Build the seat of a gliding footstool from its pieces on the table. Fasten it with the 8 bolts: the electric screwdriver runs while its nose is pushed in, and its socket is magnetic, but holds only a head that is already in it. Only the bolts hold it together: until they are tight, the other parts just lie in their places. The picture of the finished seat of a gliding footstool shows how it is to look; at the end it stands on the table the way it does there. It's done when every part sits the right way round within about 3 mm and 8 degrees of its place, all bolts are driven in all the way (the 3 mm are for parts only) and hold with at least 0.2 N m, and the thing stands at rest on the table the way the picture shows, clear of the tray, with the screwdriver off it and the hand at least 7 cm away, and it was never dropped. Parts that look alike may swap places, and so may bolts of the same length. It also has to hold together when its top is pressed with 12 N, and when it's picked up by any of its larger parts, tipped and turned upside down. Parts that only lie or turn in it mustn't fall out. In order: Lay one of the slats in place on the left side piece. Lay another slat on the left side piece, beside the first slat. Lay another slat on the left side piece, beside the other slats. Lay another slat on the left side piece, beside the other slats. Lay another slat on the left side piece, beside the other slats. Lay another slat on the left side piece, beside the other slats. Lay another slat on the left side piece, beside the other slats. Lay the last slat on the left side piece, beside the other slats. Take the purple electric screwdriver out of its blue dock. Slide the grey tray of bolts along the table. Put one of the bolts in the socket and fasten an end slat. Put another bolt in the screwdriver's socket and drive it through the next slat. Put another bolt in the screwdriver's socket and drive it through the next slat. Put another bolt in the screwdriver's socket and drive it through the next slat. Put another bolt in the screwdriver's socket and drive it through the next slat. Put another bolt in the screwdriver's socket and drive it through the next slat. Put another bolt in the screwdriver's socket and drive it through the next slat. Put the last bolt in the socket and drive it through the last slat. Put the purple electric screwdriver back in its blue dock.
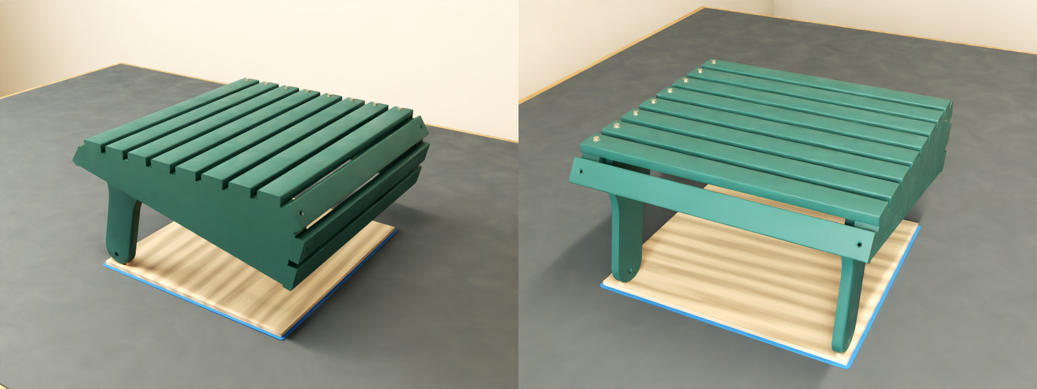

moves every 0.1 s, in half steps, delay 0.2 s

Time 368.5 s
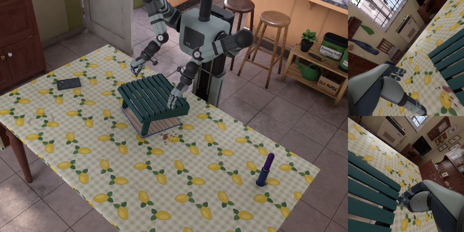C543 R472800657499600500401499483000t513540603i520541605m505540604r492536547e487699698 L527789590500600500566500575081t512511603i518411604m503410605r489413603e602704612

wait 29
L501496502
L502482504
L504468503498500496500
L512466496494498489500
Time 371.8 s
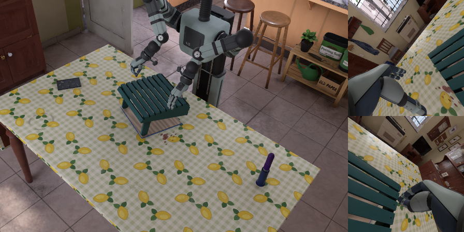C543 R472800657499600500401499483000t513540603i520541605m505540604r492536547e487699698 L527789589500600500566500575081t512511603i518411604m503410605r489410602e602704612

L519472490490498481500
L533486480486496474500
L542498473486496469500
L555508463485496467500
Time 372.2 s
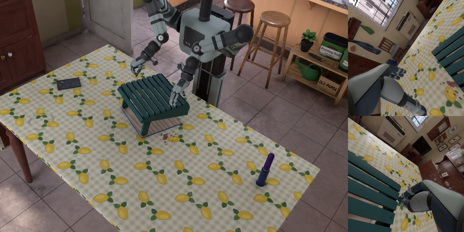C543 R472800657499600500401499483000t513540603i520541605m505540604r492536547e487699698 L530783587509599495565497576081t512511603i518411604m503410605r489410602e601700615

L566516458482496467500
L575524453483496468500
L581530452483496468500
L582534449484496470500e488520482
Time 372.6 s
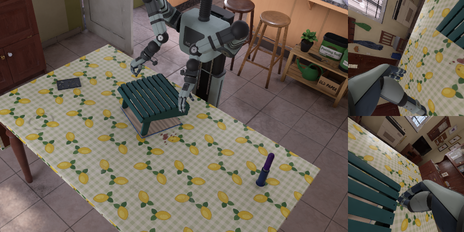C543 R472800657499600500401499483000t513540603i520541605m505540604r492536547e487699698 L543785579532593485562492578081t512511603i518411604m503410605r489410602e596697618

L580540450485496472500
L578542451486496474500
L579544453486496474500
L579542453486496474500
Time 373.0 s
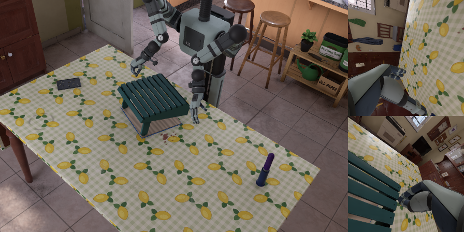C543 R472800657499600500401499483000t513540603i520541605m505540604r492536547e487699698 L561793567551582476557488581081t512511603i518411604m503410605r489410602e594700615

L579540453487496475500
L581542452487498475500e492546468
L582544449487498475500
L582544449487496475500
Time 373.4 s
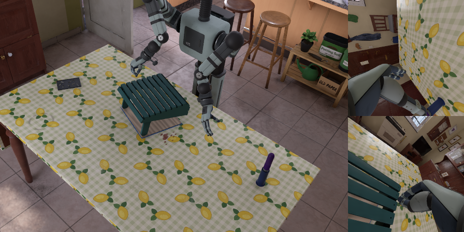C543 R472800657499600500401499483000t513540603i520541605m505540604r492536547e487699698 L578801556566569471552486584081t512511603i518411604m503410605r489410602e591707610

L581540452487496475500
L581540452486498474500
L583540451485498472500
L583542451485496472500e488582473
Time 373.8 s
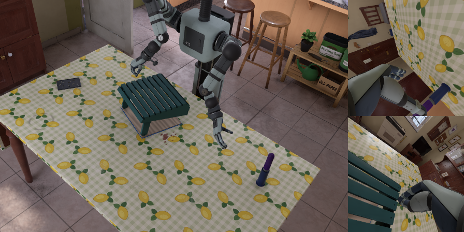C543 R472800657499600500401499483000t513540603i520541605m505540604r492536547e487699698 L595810545578553467547484587081t512511603i518411604m503410605r489410602e589717604

L584542453484496470500
L580538459486496469500
L571532464486498469500
L563526469486498474500
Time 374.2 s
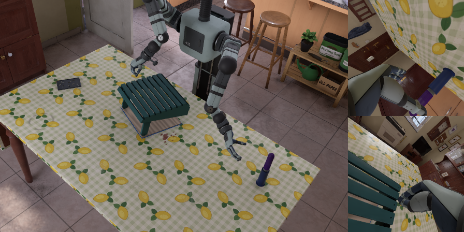C543 R472800657499600500401499483000t513540603i520541605m505540604r492536547e487699698 L613819534588531465541484590081t512511603i518411604m503410605r489410602e586734599

L558520473489498479500
L555512480492498486500
L549506485
L530502493
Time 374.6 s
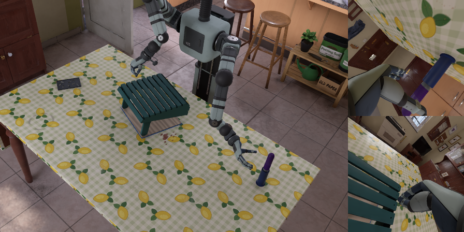C543 R472800657499600500401499483000t513540603i520541605m505540604r492536547e487699698 L626824527593512465537485592081t512511603i518411604m503410605r489410602e585752597

hold
hold
hold
hold
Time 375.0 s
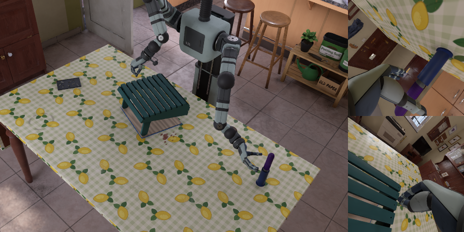C543 R472800657499600500401499483000t513540603i520541605m505540604r492536547e487699698 L632825525593510465536485592081t512511603i518411604m503410605r489410602e587755597

hold
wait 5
L504496500
L519496492497500499500
L534496486
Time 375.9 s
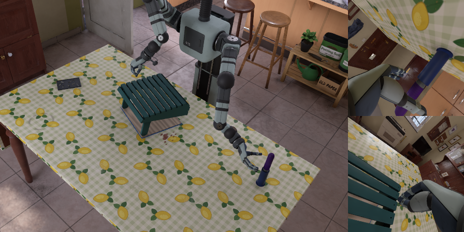C543 R472800657499600500401499483000t513540603i520541605m505540604r492536547e487699698 L632825525593511465537485592081t512511603i518411604m503410605r489410602e587755597

L545498483
L550498480
L552500483
L547502486
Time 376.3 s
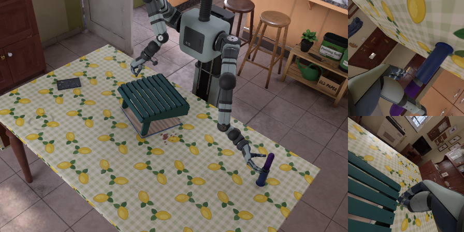C543 R472800657499600500401499483000t513540603i520541605m505540604r492536547e487699698 L638824522593510465536486592081t512511603i518411604m503410605r489410602e590757596

L543500488
L535500490
L527500495
L517500498
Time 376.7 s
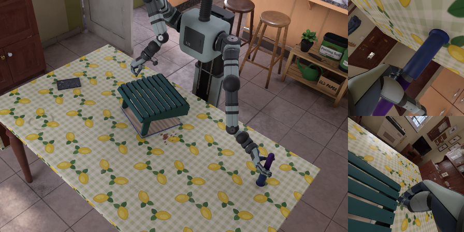C543 R472800657499600500401499483000t513540603i520541605m505540604r492536547e487699699 L648825518593510465536486592081t512511603i518411604m503410605r489410602e596759596

L512498501
L507500501
hold
hold
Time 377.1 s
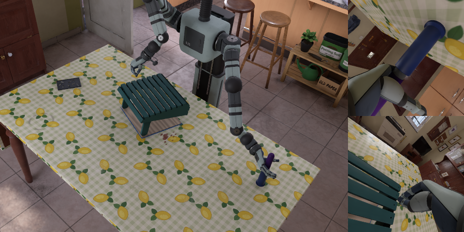C543 R472800657499600500401499483000t513540603i520541605m505540604r492536547e487699699 L652826517593510465536486592081t512511603i518411604m503410605r489410602e598761596

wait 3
L500496504
Lt502494502i500514503m500505501
Lt508480504i500543495m500526497r500517502
Lt512450495i499555471m501552473r501549487
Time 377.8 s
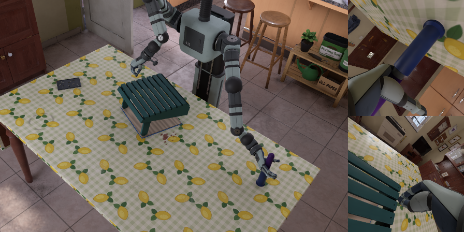C543 R472800657499600500401499483000t513540603i520541605m505540604r492536547e487699699 L652826517593510465537486592081t512511603i518411604m503410605r489410602e598761596

Lt513445484i500537449m501548454r502557461
Lt509459483i500512456m501526455r502537449
Lt504480486m500506477r501511464
Lt502492493i500497489m500500489
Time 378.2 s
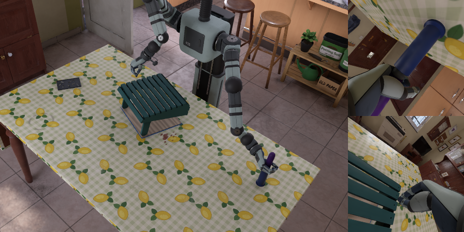C543 R472800657499600500401499483000t513540603i520541605m505540604r492536547e487699699 L652826517593510465536486592000t524467602i517467577m504461581r490458589e598761596

Lt501494494i500496489m500499490r500498490
Lt500495495i500495489m500499489r500498488
Lt500496496i500494488m500498488r500497487
L495496507t499498498i500493488m500497487r500496487
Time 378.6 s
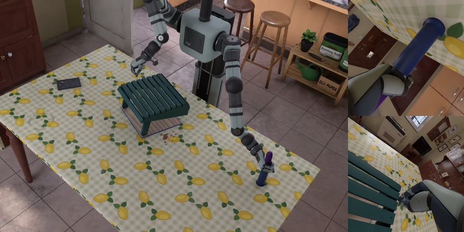C543 R472800657499600500401499483000t513540603i520541605m505540604r492536547e487699699 L653826516593510465536486592000t530450589i517469563m504468564r492471561e599761596

L495490507i500492487m500496487r500495486
L495482507i500491487m500495486r500494486
L495472507i500491487r500493485
L495464507i500491487m500494486r500492485
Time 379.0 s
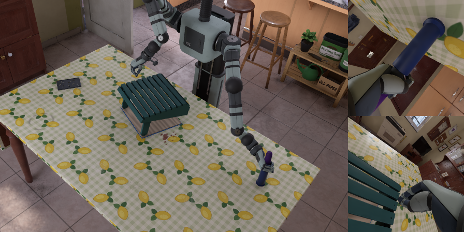C543 R472800657499600500401499483000t513540603i520541605m505540604r492536547e487699699 L653825517593510465536486592000t529449587i517470562m504470562r492473559e598761596

L498454508i500491487m500493485e503454496
L500442504i500491487
L502432504m500493485r500492485
L498422501t500498500
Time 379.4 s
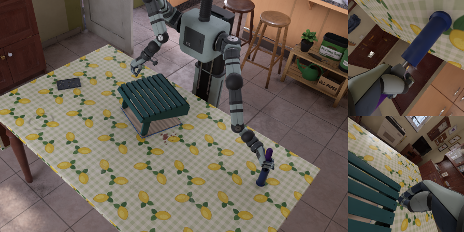C543 R472800658499600500401499483000t513540603i520541605m505540604r492536547e487699699 L652819517593509465536486592000t529449587i517471561m504471561r492473558e598754595

L499416503r500492485
L499414503r499491484
L499418503
L499428503i500490488m500492485r499491484e502446512
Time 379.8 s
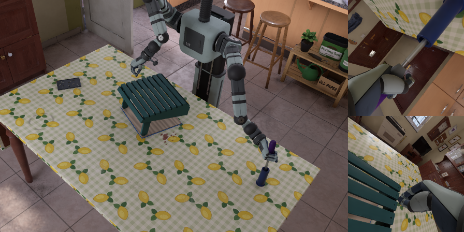C543 R472800657499600500401499483000t513540603i520541605m505540604r492536547e487700699 L652804517593510464537486592000t530450588i517472560m505471560r493474557e598739596

L499444503
L502460504
hold
L498490501
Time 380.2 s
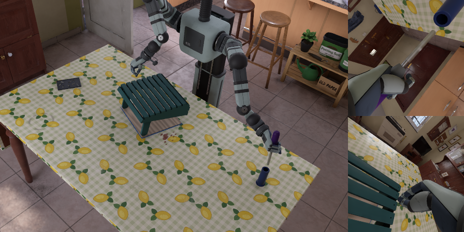C543 R472800657499600500401499483000t513540603i520541605m505540604r492536547e487699699 L652790517593509464537486592000t530450589i516472559m505471560r492474556e598727599

L497496504r500491484
Li500489489
hold
hold
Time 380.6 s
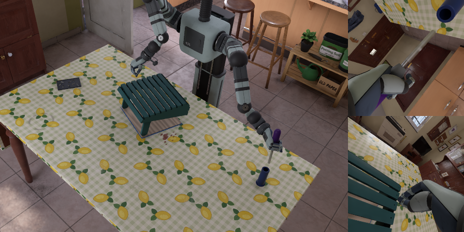C543 R472800657499600500401499483000t513540603i520541605m505540604r492536547e487699699 L653788517593509465536486592000t530450589i516472559m505471560r492474556e597725600

hold
Lt499497498
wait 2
Rt502509496i499497499
Rt500494502i500510503m499492489
Rt499474504i497532503m499489474r500499503 Li500489490
Rt497455502i495540500m500493463r500499504
Rt498462500i493534496m501503470r500499505
Rt501473496i495520495r500499505
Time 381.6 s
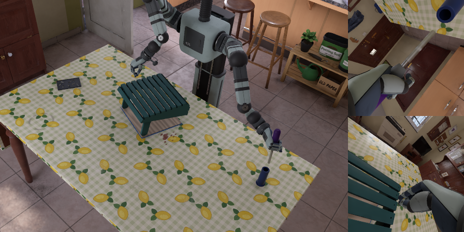C543 R472800657499600500401499483000t514533605i520554608m504533593r492535548e487699699 L652788517593509465536486592000t530450588i516472560m505472560r492474556e597725600

Rt502486497i497510497r500499504 Lm500492486
Rt501492498m500501498
hold
hold
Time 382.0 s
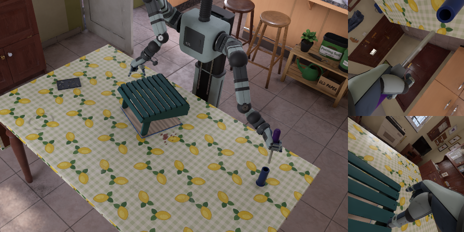C543 R472800657499600500401499483055t513493604i513585605m505536564r492534554e487699699 L652788517593509465536486592000t530450588i516472560m505471560r492474556e597725600

hold
hold
Li501489490
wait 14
R500494504t500502501i500498501
R500480504t500506501i500494501
R496464505t500508500i500491499
R483452511500498500500t500510496i500490494
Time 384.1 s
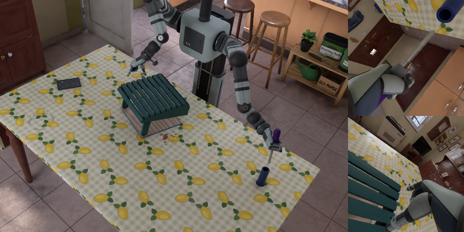C543 R472799657499600500401499483060t513490603i513588604m505536563r492534555e487699699 L652788517593509465536486592000t530450588i516472560m505471560r492474556e597725600

R465454523500496500500t500510494i500491490
R439478538500496500500i499491488 Lr500491483
R419506548500494500500t501500495i500491492
R408524552500494500500i501491496
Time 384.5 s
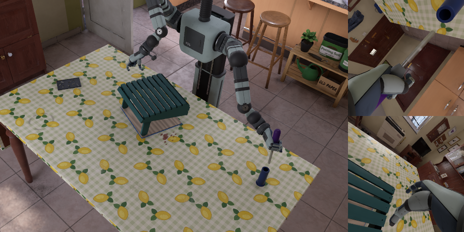C543 R469791659499600500402499482040t512503602i513575599m505536563r492534555e486694707 L653788517593509465536486592000t530450588i516472560m505471560r492474556e597725600

R407530550500496500500t499495490i501490499 Lm500492487
R410534548500496500500t499499488i501489500e435538556 Lr500491484
R415538548500496500500t500505491i501495500 Li500489490
R413540549498496501500t500508494i500496500
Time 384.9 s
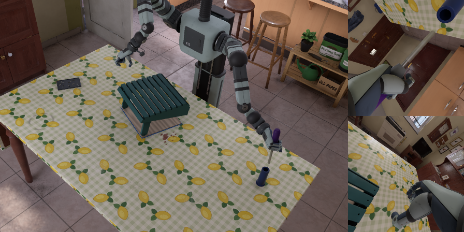C543 R451794669500600500402500478031t513506599i514563591m505536562r492534555e474697719 L652788517593509465536486592000t530450588i516472560m505472560r493475556e597725600

R415542548t500510497i500498500
R415544548500496500500t501510499
R417548549t501511500
R417552549500496500500t500499500i501497499
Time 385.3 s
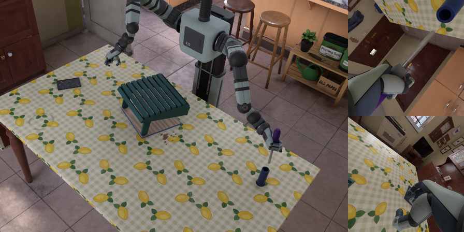C543 R433803678500600500403500476020t513513591i514556592m505536562r492534555e463706731 L652788517593509465536486592000t530450588i516471560m505471560r493475556e598725600

R419552548t500501499i501493498m500500498r500500498
R419552548498496501500t500504498i501491496m500500497
R421552547t501508498i501492497r500500497
R423552546498496501500t500498501i499506502m500500499r500500499 Lr499491485
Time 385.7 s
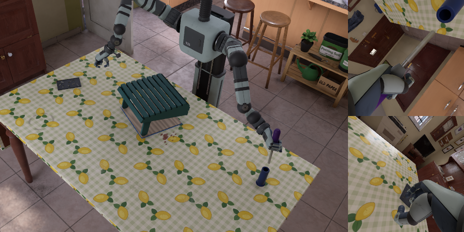C543 R415814687500600500404500473013t514519590i515553591m505536562r492534555e456716740 L652788517593509465536486592000t529449588i516471560m505472560r493475556e598726600

R423554543500496500500t501500501i499507503m500500502r500500503 Li501490489
R425556543500496500500t500500501r500500503
R425558543
R429560541498496501500m500500501
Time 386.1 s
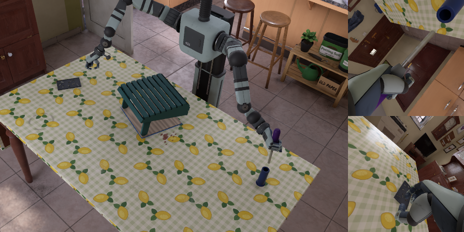C543 R399825696500600500404500470010t514522590i515553591m505536560r492534553e452726744 L652788517593509465536486592000t529449588i516471560m505472560r492475556e598725600

R436560537498496501500
R448560530498496501500
R461558521498496501500
R476554515
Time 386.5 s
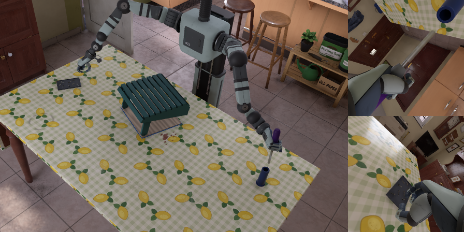C543 R385836704501600500405501468009t514524590i515554591m505536562r492534555e448739741 L652788517593509465536486592000t529449588i516471560m505472560r492475556e598725600

R487548509500498500500
R496540505 Li501490489
R500528500
hold
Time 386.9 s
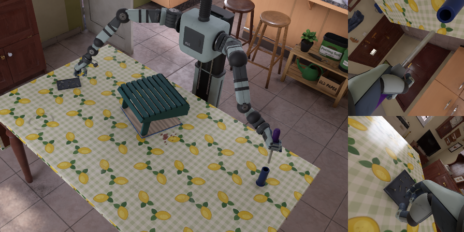C543 R377849708501600500406501466009t514524590i515554591m505536562r492534555e447752737 L652788517593509465536486592000t529449588i516471560m505472560r492475556e598725600

R501502502 Lr500490486
hold
hold
hold
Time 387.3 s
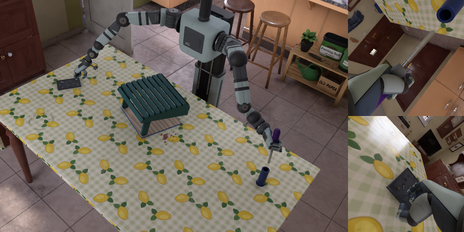C543 R377853708501600500406501466009t514524590i515554591m505536562r492534555e448756736 L652788517593509465536486592000t530449588i516471560m505472560r493475556e598725600

Li501490488
hold
hold
hold
hold
Lr499490486
L501496502
hold
hold
hold
hold
hold
hold
hold
hold
hold
Lm499491487
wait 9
Lm500491487
hold
hold
hold
hold
hold
hold
R501502502 Li501491487
R500506500
R499510498
R499512498 Li500490488m500491488
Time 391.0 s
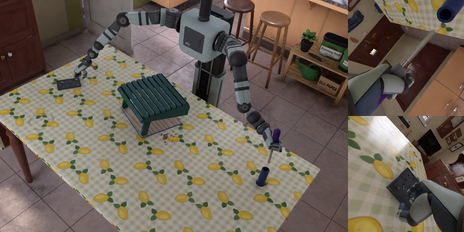C543 R377853708501600500406501466009t514524590i515554591m505536562r492534555e448756736 L652787517593509465536486592000t530449588i516471560m504472560r493475556e598725600

R500512500501502502500
R501508502
R501504502
R499502503
